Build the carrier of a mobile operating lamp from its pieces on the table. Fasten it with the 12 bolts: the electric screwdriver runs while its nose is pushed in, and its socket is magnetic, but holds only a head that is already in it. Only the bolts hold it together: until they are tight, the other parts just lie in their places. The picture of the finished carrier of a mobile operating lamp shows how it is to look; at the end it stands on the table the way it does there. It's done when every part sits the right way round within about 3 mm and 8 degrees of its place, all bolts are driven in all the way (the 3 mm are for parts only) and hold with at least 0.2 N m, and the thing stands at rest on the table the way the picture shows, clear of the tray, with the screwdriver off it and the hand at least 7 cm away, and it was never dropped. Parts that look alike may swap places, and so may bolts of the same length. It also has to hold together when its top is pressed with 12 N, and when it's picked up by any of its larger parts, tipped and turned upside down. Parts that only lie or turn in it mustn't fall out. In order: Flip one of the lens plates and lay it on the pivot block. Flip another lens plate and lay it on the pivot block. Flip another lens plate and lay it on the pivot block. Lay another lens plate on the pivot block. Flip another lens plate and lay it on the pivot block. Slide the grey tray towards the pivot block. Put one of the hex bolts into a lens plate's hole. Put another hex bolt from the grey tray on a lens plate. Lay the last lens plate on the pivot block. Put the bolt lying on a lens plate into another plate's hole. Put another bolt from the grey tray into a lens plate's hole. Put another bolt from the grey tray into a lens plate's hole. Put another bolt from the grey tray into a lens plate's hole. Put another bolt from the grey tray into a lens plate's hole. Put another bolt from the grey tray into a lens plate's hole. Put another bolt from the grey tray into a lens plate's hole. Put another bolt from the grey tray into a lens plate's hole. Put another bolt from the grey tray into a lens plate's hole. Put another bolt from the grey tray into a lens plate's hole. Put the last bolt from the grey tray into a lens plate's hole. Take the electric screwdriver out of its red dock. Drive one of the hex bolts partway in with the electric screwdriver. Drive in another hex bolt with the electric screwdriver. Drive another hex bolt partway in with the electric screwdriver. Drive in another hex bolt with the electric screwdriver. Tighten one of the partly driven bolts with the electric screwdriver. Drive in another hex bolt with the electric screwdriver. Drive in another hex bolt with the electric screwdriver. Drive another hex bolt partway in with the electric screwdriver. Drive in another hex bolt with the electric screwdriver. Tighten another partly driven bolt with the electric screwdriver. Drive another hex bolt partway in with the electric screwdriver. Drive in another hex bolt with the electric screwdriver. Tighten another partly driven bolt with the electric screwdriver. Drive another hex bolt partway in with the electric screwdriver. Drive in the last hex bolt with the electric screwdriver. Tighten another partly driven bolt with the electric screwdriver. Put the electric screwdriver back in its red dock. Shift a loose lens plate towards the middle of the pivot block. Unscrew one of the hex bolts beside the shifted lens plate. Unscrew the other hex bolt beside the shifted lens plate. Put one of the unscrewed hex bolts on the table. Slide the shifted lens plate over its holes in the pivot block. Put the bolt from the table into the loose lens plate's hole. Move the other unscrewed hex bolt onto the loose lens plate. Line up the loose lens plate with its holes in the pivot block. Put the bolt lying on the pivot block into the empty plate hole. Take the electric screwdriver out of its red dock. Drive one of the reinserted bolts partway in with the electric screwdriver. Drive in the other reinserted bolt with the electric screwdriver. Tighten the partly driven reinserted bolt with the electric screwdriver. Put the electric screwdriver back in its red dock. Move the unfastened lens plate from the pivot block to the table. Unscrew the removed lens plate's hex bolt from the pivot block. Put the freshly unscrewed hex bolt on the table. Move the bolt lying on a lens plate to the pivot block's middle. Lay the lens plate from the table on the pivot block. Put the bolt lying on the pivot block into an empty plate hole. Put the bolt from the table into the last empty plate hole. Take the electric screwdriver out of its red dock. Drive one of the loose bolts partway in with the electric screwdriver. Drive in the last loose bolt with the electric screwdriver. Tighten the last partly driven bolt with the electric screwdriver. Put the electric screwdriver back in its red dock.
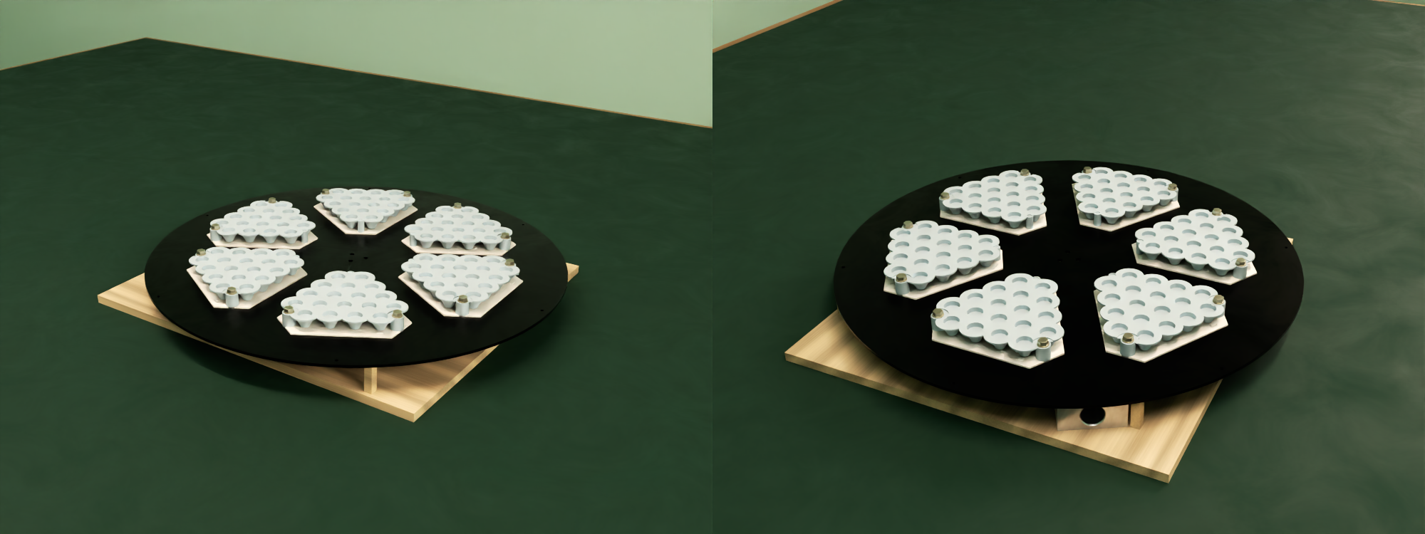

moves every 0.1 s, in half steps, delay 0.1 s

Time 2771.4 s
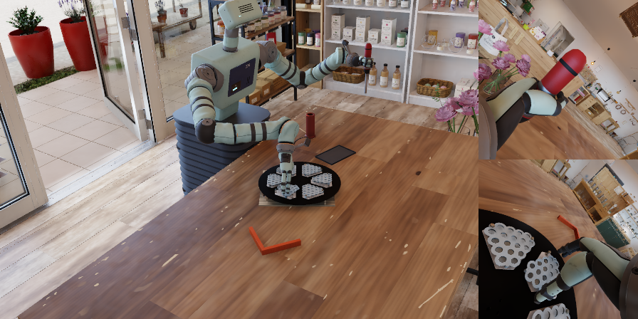C529 R530739628500600496478496402081t513492604i517587605m503587605e458691650 L631681764486499401401491514000t529447586i517470558m504470557e567722850

R497498500
hold
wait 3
R497500503
R497502503
